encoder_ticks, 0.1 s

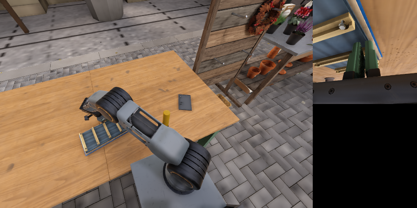R joints -34 64 69 -21 58 136, 538 251 39, 4 -35 -94, 100 3 3, 6. Torso joints 514. Base. Camera 9 138 773, 56 -23 -79, -38 -92 0
1662,2781,2832,1804,2709,3591,6,514,0,0,2048

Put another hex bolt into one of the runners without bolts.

1662,2785,2831,1803,2707,3593,0,514,0,0,2048
